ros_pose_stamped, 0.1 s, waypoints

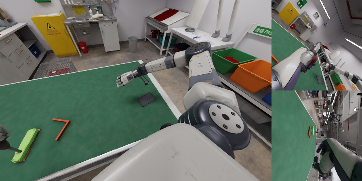R 586 -266 180, 69 38 -62, -34 92 18, 6, tips 17 32 106, 18 62 108, 6 44 74, -10 40 66, -21 39 59. L 451 218 370, -16 -99 0, -99 16 0, 0, tips 67 -95 78, 21 -43 85, 5 -39 80, -11 -36 75, -30 -51 80. Base. Head -39 48. Camera 112 -49 670, 52 -42 -75, -63 -78 0
right_pose: {position: {x: 0.5856, y: -0.2657, z: 0.1805}, orientation: {x: -0.121, y: 0.891, z: 0.156, w: 0.409}}
right_gripper: {position: 0.0062}
right_thumb: {thumb_x: 0.0172, thumb_y: 0.0318, thumb_z: 0.1063}
right_index: {index_x: 0.0178, index_y: 0.0621, index_z: 0.1081}
right_middle: {middle_x: 0.0063, middle_y: 0.0437, middle_z: 0.0741}
right_ring: {ring_x: -0.0097, ring_y: 0.0400, ring_z: 0.0662}
right_little: {little_x: -0.0211, little_y: 0.0391, little_z: 0.0594}
left_pose: {position: {x: 0.4515, y: 0.2179, z: 0.3698}, orientation: {x: 0.457, y: -0.539, z: 0.457, w: 0.540}}
left_gripper: {position: 0.0000}
left_thumb: {thumb_x: 0.0670, thumb_y: -0.0952, thumb_z: 0.0780}
left_index: {index_x: 0.0213, index_y: -0.0435, index_z: 0.0852}
left_middle: {middle_x: 0.0047, middle_y: -0.0386, middle_z: 0.0802}
left_ring: {ring_x: -0.0115, ring_y: -0.0356, ring_z: 0.0751}
left_little: {little_x: -0.0295, little_y: -0.0509, little_z: 0.0796}
base: {forward: 0.0000, left: 0.0000, turn_left: 0.000}
head: {pan: -0.678, tilt: 0.842}

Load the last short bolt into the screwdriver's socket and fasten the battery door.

right_pose: {position: {x: 0.5592, y: -0.2750, z: 0.1427}, orientation: {x: -0.225, y: 0.894, z: 0.141, w: 0.361}}
right_gripper: {position: 0.0057}
right_thumb: {thumb_x: 0.0171, thumb_y: 0.0316, thumb_z: 0.1063}
right_index: {index_x: 0.0175, index_y: 0.0619, index_z: 0.1080}
right_middle: {middle_x: 0.0063, middle_y: 0.0439, middle_z: 0.0742}
right_ring: {ring_x: -0.0097, ring_y: 0.0400, ring_z: 0.0663}
right_little: {little_x: -0.0212, little_y: 0.0391, little_z: 0.0586}
left_pose: {position: {x: 0.4512, y: 0.2178, z: 0.3709}, orientation: {x: 0.458, y: -0.541, z: 0.456, w: 0.539}}
left_thumb: {thumb_x: 0.0642, thumb_y: -0.0959, thumb_z: 0.0799}
left_index: {index_x: 0.0215, index_y: -0.0431, index_z: 0.0787}
left_middle: {middle_x: 0.0052, middle_y: -0.0397, middle_z: 0.0751}
left_ring: {ring_x: -0.0115, ring_y: -0.0360, ring_z: 0.0716}
left_little: {little_x: -0.0294, little_y: -0.0507, little_z: 0.0789}
head: {pan: -0.675, tilt: 0.842}
